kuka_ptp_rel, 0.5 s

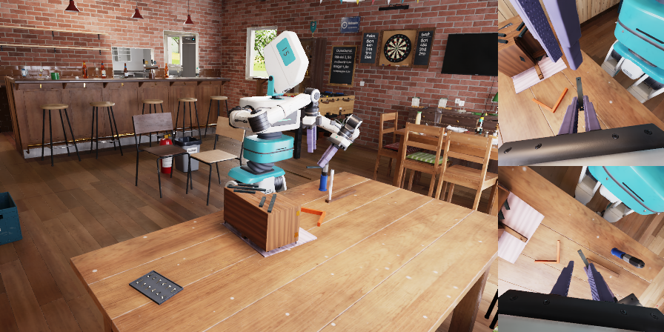R joints 96 25 -70 109 -77 101 -115, 373 -37 1059, 0 15 -99, -37 92 14, 35. L joints 65 29 -54 99 -80 95 126, 393 24 973, -29 -49 -82, -86 50 0, 13. Torso joints 352. Base. Camera 1383 -1339 1457, -71 64 -30, 66 75 4

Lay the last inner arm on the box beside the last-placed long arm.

R: PTP_REL {A1 3.59, A2 -3.85, A3 -3.96, A4 -2.88, A5 1.24, A6 0.52, A7 -16.37}
L: PTP_REL {A1 -0.11, A2 0.01, A3 -0.07, A4 0.01, A5 -0.11, A6 -0.09, A7 -0.07}
L: GRIP(6.1)
SET_torso({t1 1.2})
